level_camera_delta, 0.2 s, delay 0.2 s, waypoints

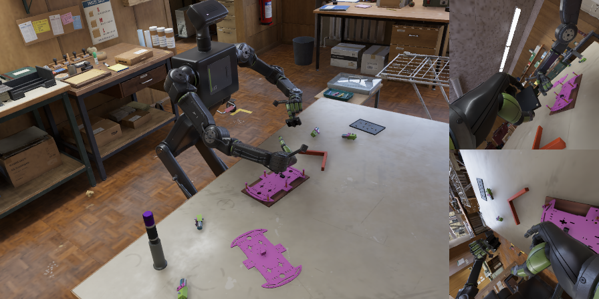R 180 862 1412, -5 -12 99, 47 87 13, 52, tips 15 1 125, 15 93 125, 6 43 73, -10 41 65, -22 39 58. L 237 847 1603, -1 55 -84, 29 80 52, 32, tips 15 -15 124, 16 -79 125, 6 -45 63, -10 -43 56, -22 -41 51. Base. Camera 1759, -5 52 85, 100 9 0

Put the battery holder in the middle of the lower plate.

R520500530518506508499t500499500i500499500m500500501r500500501l500500502 L460490435475506490486t500482497i501518497m500500501r500500500l501500501 B500500500
